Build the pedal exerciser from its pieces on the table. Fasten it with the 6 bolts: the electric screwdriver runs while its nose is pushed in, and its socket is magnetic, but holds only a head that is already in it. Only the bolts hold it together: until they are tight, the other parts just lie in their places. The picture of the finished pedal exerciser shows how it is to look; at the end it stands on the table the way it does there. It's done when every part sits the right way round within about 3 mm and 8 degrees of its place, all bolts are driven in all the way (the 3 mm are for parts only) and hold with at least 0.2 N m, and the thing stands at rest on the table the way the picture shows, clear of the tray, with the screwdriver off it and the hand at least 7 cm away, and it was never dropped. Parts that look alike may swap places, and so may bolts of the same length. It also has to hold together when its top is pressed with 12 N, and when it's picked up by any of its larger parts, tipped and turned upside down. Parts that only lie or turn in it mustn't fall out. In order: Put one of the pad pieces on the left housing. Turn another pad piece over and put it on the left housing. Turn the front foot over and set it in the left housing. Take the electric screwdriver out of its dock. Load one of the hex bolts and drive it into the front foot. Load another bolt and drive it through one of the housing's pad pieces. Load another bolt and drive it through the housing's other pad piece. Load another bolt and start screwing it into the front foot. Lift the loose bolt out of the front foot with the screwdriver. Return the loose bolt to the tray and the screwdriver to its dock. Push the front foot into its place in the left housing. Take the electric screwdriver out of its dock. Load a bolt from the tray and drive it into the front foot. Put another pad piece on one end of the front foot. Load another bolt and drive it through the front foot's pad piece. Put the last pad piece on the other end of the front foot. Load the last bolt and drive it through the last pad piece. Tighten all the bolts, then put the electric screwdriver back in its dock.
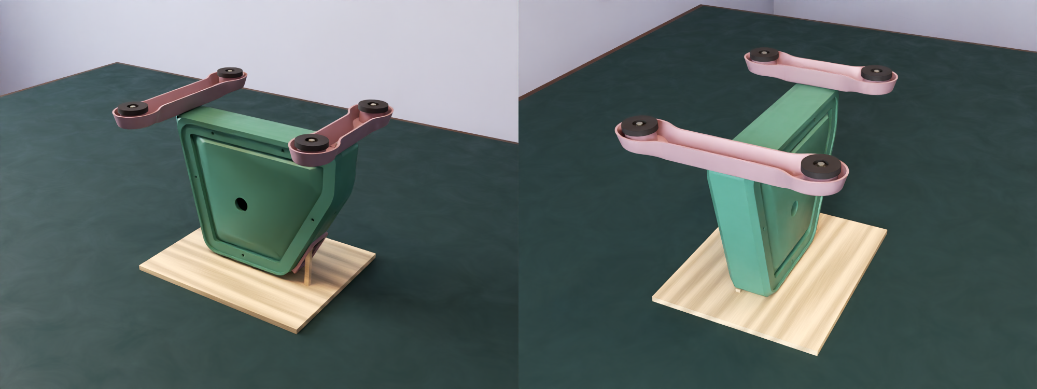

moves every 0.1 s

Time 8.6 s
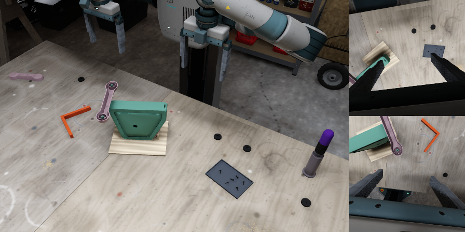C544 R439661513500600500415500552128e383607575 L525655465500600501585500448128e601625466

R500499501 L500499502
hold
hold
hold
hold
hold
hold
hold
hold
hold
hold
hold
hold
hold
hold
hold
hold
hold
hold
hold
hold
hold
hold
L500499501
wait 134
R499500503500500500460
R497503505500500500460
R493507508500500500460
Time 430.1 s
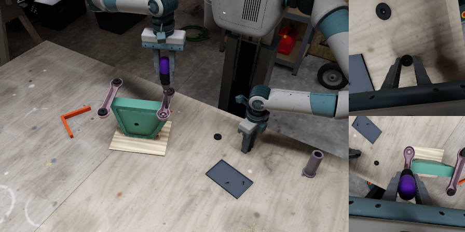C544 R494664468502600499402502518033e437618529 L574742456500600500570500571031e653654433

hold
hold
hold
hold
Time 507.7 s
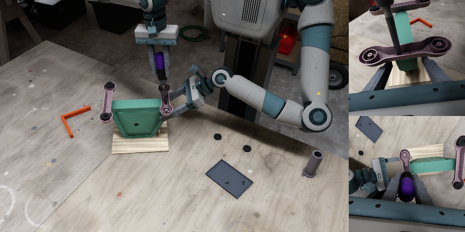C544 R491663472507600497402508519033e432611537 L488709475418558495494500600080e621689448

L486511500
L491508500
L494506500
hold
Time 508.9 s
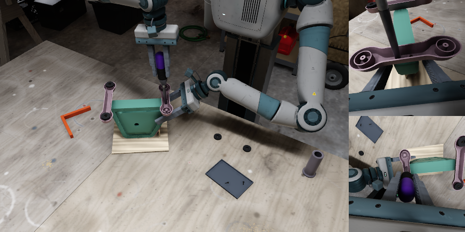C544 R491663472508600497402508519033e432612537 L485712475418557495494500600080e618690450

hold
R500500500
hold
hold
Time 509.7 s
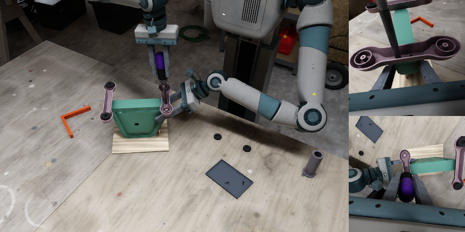C544 R491663472507600497402508519033e432612537 L485712475418557495493500600056e618690450

R500501500
hold
hold
R500501500 L500500501500500500460
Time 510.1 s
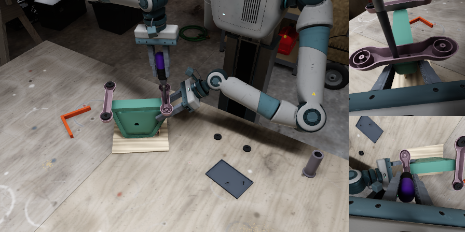C544 R491663472508600497402508519032e432612537 L485712476418557494493500600056e618691451

R500500500 L500500501500500500460
L500499502500500500490
L500499502500500500490
L500499502500500500490
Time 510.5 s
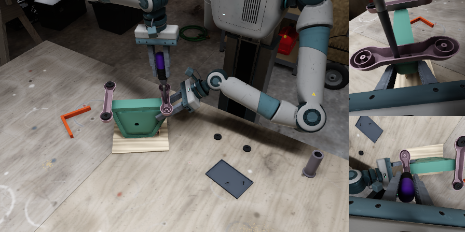C544 R491663472507600497402508519033e432611537 L485712475418557494492500600047e618691451

hold
hold
hold
hold
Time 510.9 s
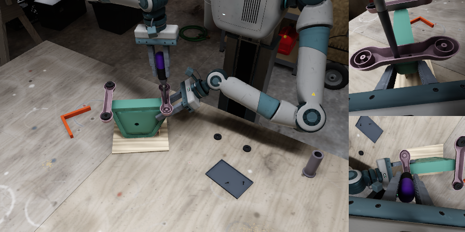C544 R491663472508600497402508519033e432612537 L485712476418557494492500600047e618691451

hold
hold
hold
L501498502
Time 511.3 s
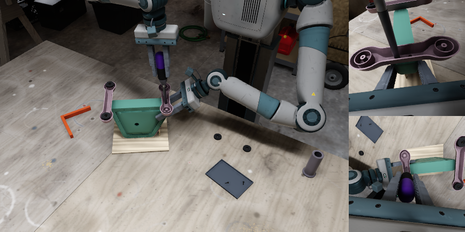C544 R491663472508600497402508519033e432612537 L485712476418558494492500600047e618691451

hold
hold
R501501500500500500514
R501501500500500500507
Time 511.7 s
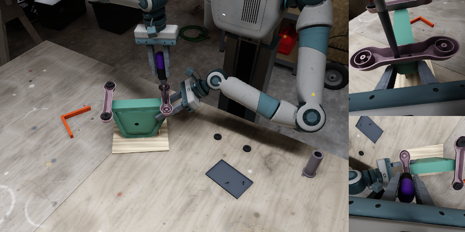C544 R491663472508600497402508519042e432612537 L485712476418558493492500600047e618691451

hold
hold
R501499502
R501499506
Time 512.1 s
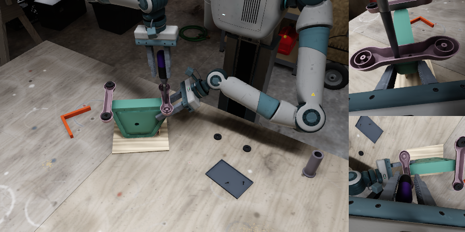C544 R491663472508600497402508519040e432612537 L485712476418558493492500600047e618692451

R502500511
R502500512
hold
hold
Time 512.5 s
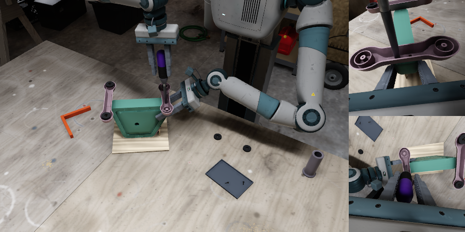C544 R491664474508600497402508519040e431612539 L485712476418557493492500600047e618692451

hold
R501500501500500500460
hold
hold
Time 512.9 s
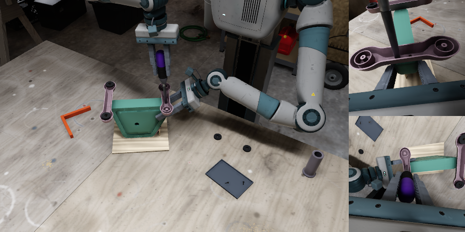C544 R492664474508600497402508519033e431612539 L485712476418557494492500600047e618691451

R500499501
hold
hold
hold
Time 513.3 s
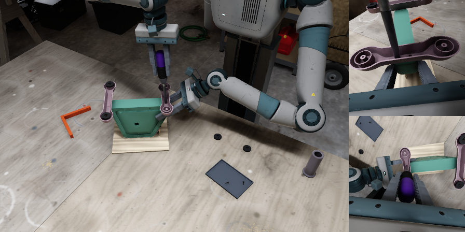C544 R492663474508600496402509519033e431612539 L485712476418557494492500600047e618691451

hold
hold
hold
hold
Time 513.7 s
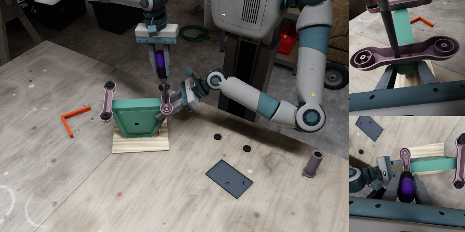C544 R492663474508600496402508519033e431612539 L485712476418558494492500600047e618691451

R500500501
R500499501
hold
hold
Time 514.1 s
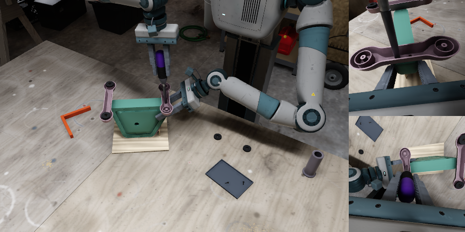C544 R491663474508600496402509519033e431612539 L485712476418557494493500600047e618691451

R501498502
R501496502
R501494502
R501492501
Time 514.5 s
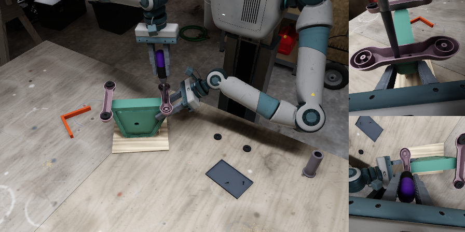C544 R491663474508600496402508519033e430612539 L485712476419558494492500600047e617691451

hold
hold
hold
hold
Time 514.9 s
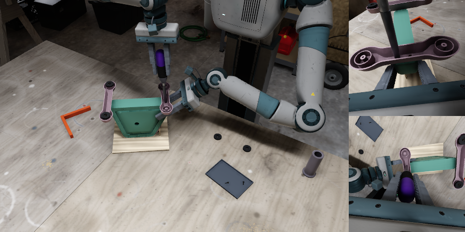C544 R491663474508600496402508519033e431612539 L485711476419558494493500600047e617691450

hold
hold
hold
hold
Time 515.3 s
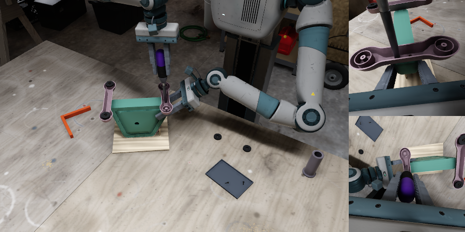C544 R492663474507600496402508519033e431611538 L485711476419558494493500600047e617691450

hold
R501495502
hold
hold
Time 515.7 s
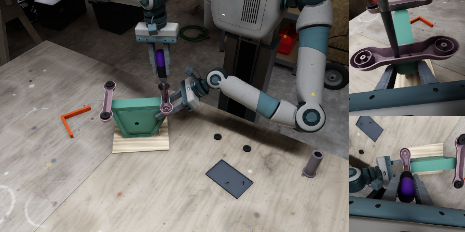C544 R491663474508600496402508519033e431612539 L485711476419558494493500600047e617691450

hold
hold
hold
R501495501
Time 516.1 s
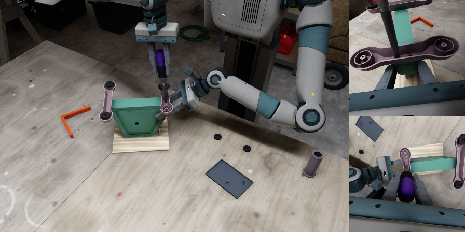C544 R491663474508600496402508519033e431612539 L485711476419558494493500600047e617691450

R501493501
R501492501
R500491502
hold
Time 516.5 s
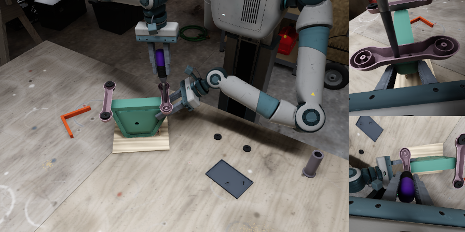C544 R491662474508600496402508519033e431611539 L485711476419558494493501600047e617691450

hold
hold
R501493501
hold
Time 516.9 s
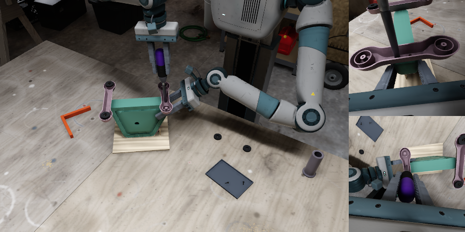C544 R491662474508600496402508519033e431611539 L485711476419558494493501600047e617690450

hold
hold
hold
hold
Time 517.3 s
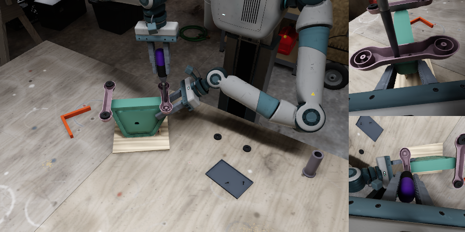C544 R491662474508600496402508519033e431611539 L485710476419558494493501600047e617690450

hold
hold
hold
hold
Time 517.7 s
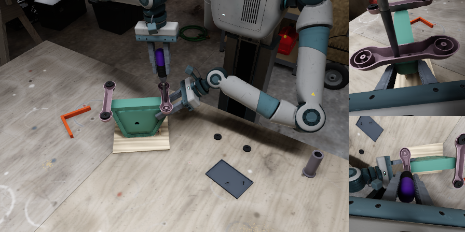C544 R491662474508600496402508519033e431611539 L485711476419558494493501600047e617691450

hold
hold
hold
hold
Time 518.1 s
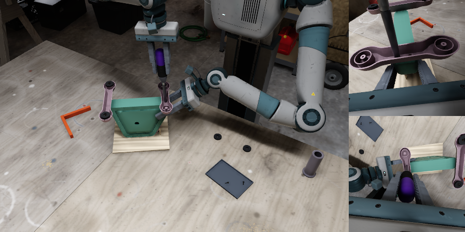C544 R491662474508600496402508519033e431611539 L485711476419558494493501600047e617691450

hold
R501495501
R501497501
R501499501
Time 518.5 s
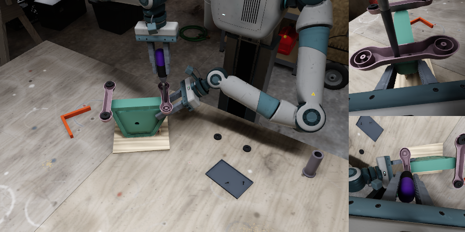C544 R491662474508600496402508519033e431611539 L485711476418558494493500600047e617691450

R501501501
R501502501
hold
hold
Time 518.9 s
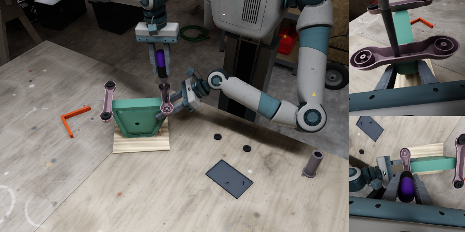C544 R492662474508600496402509519033e431612539 L486711476418557494493500600047e618691451

hold
hold
hold
R500500501
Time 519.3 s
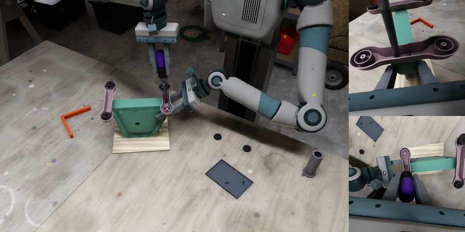C544 R492663474508600496402509519033e431612539 L486711476418557494493500600047e618691451

R500499501
hold
hold
hold
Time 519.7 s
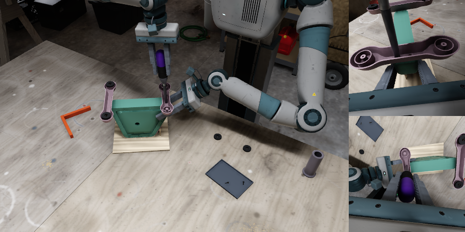C544 R492663474508600497402509519033e431612539 L486711476418556494493500600047e618692451

hold
R499500501
R500499501
hold
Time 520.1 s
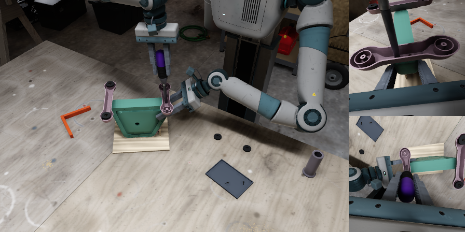C544 R492663474508600496402509519033e431612539 L485711476418557494493500600047e618691451

hold
hold
hold
hold
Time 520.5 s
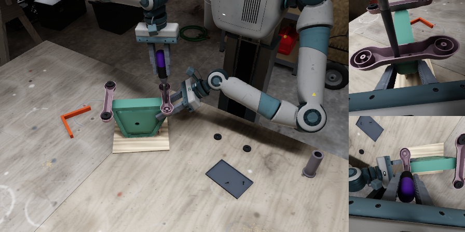C544 R492663474508600497402509519033e431612538 L485712476418557494493500600047e618692451

hold
hold
hold
hold
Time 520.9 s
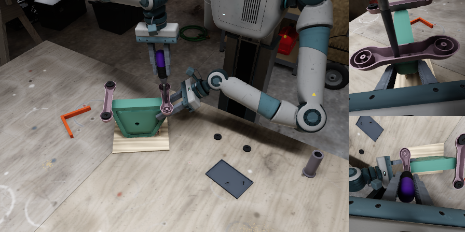C544 R492663474508600497402509519033e431612539 L485712476418557494493500600047e618692451

hold
hold
hold
hold
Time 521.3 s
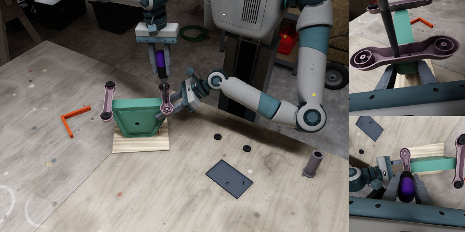C544 R492663474508600497402508519033e431612538 L485712476418557494493500600047e618691451

hold
hold
hold
hold
